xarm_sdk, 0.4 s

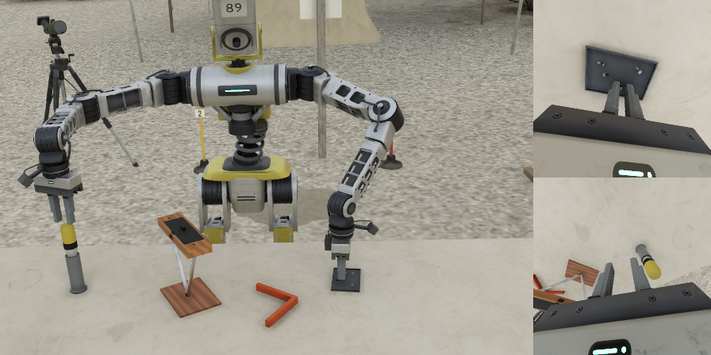R 557 -407 272, 0 0 -100, -33 -94 0, 30. L 435 294 28, 0 0 -100, 99 -12 0, 11. Base. Camera 1914 204 922, -92 -7 -38, -5 100 -4
right.set_servo_cartesian([557.0, -407.1, 271.7, 179.9, -0.1, -19.2])
right.set_gripper_position(231)
left.set_servo_cartesian([434.6, 294.0, 28.3, 180.0, 0.0, 83.1])
left.set_gripper_position(85)
base.move(0.0, 0.0, 0.0)

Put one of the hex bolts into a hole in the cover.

right.set_servo_cartesian([557.3, -407.0, 271.8, 179.9, -0.1, -19.2])
left.set_servo_cartesian([433.9, 295.9, 18.1, 179.6, 0.3, 83.6])
